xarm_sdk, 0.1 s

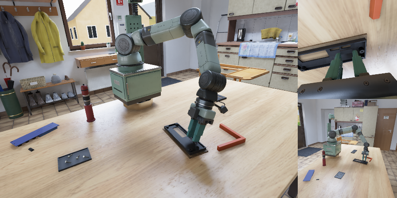R 518 -53 805, -3 -36 -93, 97 -22 5, 28. Camera 888 -491 1195, -78 50 -37, 56 82 -6
arm.set_servo_cartesian([518.3, -53.2, 804.7, 176.9, 20.9, 76.1])
arm.set_gripper_position(249)

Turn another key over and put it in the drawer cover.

arm.set_servo_cartesian([518.0, -53.0, 802.9, 176.9, 20.9, 76.2])
arm.set_gripper_position(226)
